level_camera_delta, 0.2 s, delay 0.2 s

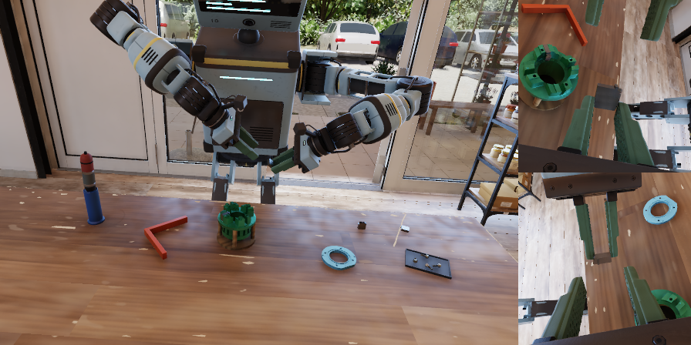R 2 337 831, 70 69 19, 1 26 -97, 41. L 70 387 848, -74 61 28, 7 -35 94, 22. Base. Camera 609, 2 44 90, 100 -5 0

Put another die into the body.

R519511506511507506500 L500499500500500500479 B500500500
